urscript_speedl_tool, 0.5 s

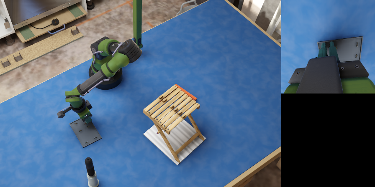R -243 1572 989, 17 98 11, 56 0 -83, 12. Camera 1605, 0 81 59, 100 0 0

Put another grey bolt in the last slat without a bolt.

speedl(in_tool([-0.004, 0.001, 0.010, 0.00, 0.00, 0.00]), a=5)
rq_move(222)
